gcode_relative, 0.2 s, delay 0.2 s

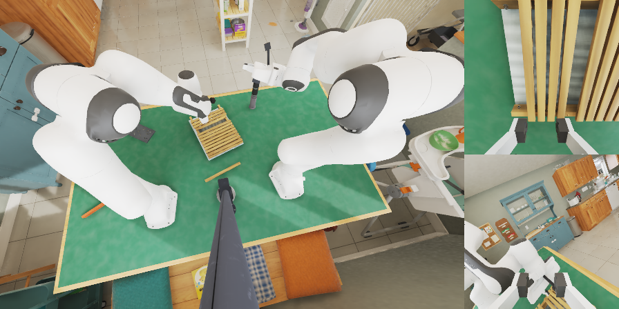R 495 -202 379, 42 90 13, 81 -31 -50, 30. L 482 62 114, 0 -1 -100, -96 -28 0, 34. Camera -105 -11 887, 35 -7 -93, -21 -98 0

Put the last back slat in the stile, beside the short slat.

T1 G91 G1 X-2.6 Y6.8 Z-0.8 A-0.7 B1.6 C0.5 S50.4
T2 G91 G1 X0.2 Y1.1 Z9.9
